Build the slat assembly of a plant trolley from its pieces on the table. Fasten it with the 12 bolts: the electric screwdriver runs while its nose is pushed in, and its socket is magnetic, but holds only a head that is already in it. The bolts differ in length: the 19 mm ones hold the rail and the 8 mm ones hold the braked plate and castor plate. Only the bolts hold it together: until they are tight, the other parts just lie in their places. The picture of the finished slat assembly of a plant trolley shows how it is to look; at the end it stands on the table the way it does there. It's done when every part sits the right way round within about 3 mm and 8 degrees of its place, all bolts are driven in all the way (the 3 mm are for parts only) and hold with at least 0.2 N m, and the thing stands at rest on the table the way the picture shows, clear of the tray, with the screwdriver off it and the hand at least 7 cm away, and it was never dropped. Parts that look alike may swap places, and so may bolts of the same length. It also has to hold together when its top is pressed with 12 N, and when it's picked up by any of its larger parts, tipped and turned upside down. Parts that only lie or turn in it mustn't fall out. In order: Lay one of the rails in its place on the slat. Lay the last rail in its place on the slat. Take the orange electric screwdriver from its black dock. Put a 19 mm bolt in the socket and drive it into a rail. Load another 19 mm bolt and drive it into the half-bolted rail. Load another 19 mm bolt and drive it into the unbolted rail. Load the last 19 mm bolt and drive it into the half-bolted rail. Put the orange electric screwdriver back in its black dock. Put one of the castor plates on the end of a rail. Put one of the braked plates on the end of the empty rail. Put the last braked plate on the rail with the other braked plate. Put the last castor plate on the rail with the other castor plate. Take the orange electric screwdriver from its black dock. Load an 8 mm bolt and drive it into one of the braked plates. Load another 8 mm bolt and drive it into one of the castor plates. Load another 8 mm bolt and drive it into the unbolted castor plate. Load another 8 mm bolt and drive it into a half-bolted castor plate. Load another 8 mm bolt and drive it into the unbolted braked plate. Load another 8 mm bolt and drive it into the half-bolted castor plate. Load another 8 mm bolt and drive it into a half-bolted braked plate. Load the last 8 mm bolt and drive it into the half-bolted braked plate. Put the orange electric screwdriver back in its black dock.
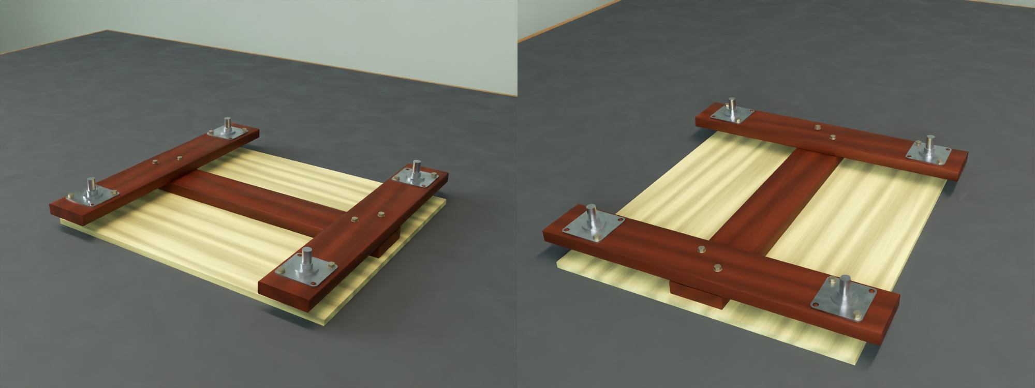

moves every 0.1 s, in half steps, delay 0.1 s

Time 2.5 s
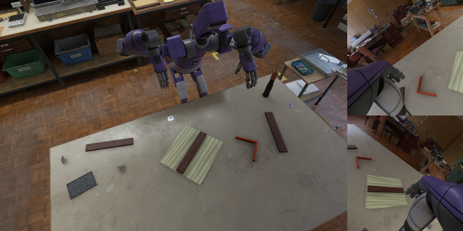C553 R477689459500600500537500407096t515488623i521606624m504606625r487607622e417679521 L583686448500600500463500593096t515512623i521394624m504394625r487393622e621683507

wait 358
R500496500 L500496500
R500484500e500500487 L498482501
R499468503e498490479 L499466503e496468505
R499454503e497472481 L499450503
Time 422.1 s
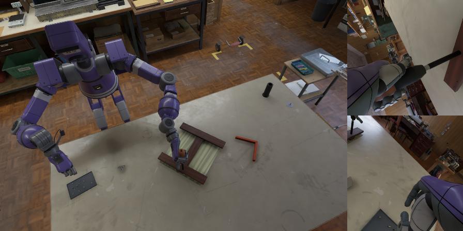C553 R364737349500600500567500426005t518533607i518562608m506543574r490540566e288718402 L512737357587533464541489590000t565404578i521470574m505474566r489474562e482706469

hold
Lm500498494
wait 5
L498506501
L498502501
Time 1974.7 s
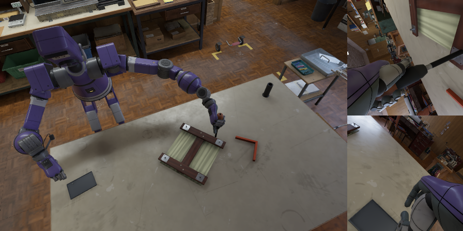C553 R352738344499600500567501426004t518533606i518561608m506543574r490540566e287731398 L564732406587533464541491591000t565404579i521470571m505474564r489475557e478701493

L511502490
L516504487
L515508490
L510508493
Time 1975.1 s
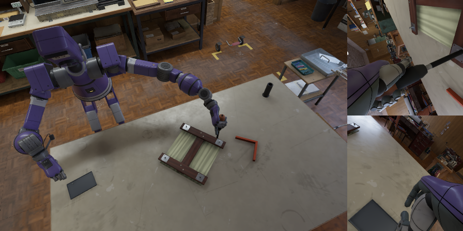C553 R352738344499600500567501426004t518533606i518561608m506543574r490540566e287731398 L567733404587533464541491591000t565404579i521470571m505474564r489475557e478702488

L505506497
L502502499
L499502498
L499502498
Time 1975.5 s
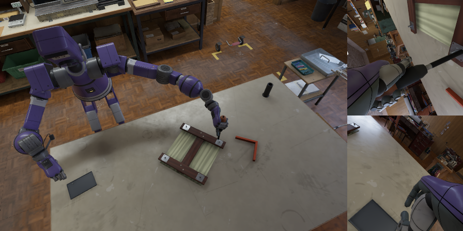C553 R352738344499600500567501426004t518533606i518561608m506543574r490540566e287731398 L568734403587533464541491591000t565404579i521470571m505474564r489475557e477703483

L500502500
hold
hold
hold
hold
hold
hold
hold
L500502500
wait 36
L501502502
L500502504
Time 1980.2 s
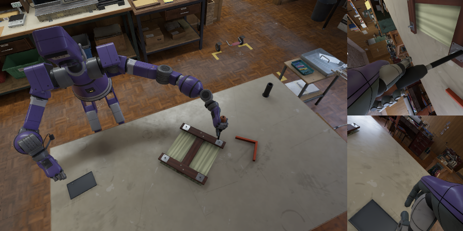C553 R352738344499600500567500426004t518533606i518561608m506543574r490540566e287731398 L568734403587534464541491591000t565404579i521470571m505474564r489475556e477703483

hold
L500502504
hold
L499498503
